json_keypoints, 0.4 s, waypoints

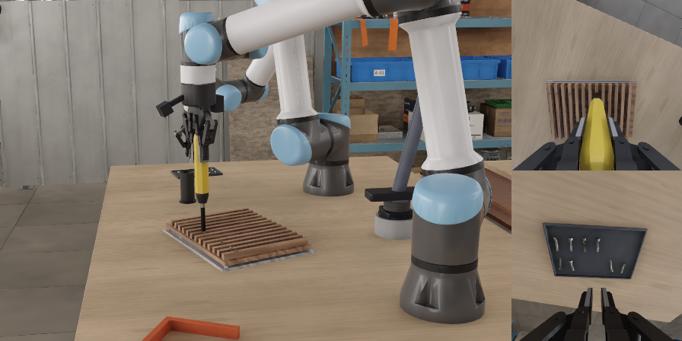R 441 -719 73, 9 -31 -95, 96 27 0, 12. L 464 12 222, -1 -1 -100, 36 -93 0, 29. Camera 569 1569 539, -14 -96 -23, -99 15 0
{"right": {"points": [431.1, -682.5, 186.3, 426.0, -723.6, 72.5, 456.8, -715.0, 72.5]}, "left": {"points": [464.3, 12.5, 342.1, 472.4, -11.1, 222.2, 454.7, 34.3, 221.9]}}

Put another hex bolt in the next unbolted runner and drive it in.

{"right": {"points": [426.9, -664.9, 179.5, 422.0, -713.4, 68.5, 455.8, -704.3, 68.6]}, "left": {"points": [463.2, 12.3, 362.1, 470.8, -6.7, 242.2, 456.4, 29.9, 241.9]}}
